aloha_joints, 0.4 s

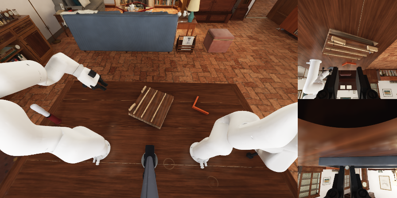R joints -124 12 31 151 111 36 -161, 141 -725 31, 59 -49 -64, 64 77 0, 9. L joints 24 -20 -42 134 26 74 65, 414 328 250, 0 -64 -77, 100 0 0, 30. Camera -87 2 799, 59 2 -81, 3 -100 0
[0.414, -0.345, -0.732, 2.340, 0.456, 1.300, 1.128, 0.33, -2.156, 0.217, 0.537, 2.641, 1.942, 0.622, -2.810, 0.10]

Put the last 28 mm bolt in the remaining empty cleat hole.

[0.413, -0.346, -0.732, 2.340, 0.456, 1.300, 1.128, 0.33, -2.155, 0.223, 0.535, 2.639, 1.946, 0.622, -2.818, 0.07]
